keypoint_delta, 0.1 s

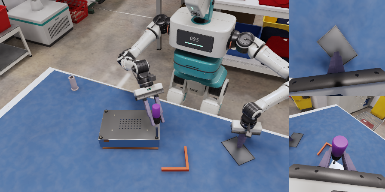R 18 877 729, 26 70 -66, -93 0 -36, 36. L 434 1089 735, 0 100 0, -99 0 14, 0. Base. Camera 1111, -3 70 72, 100 5 0

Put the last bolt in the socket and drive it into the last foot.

R500499500467499488534499513 L500491503488500506515500501 B500500500
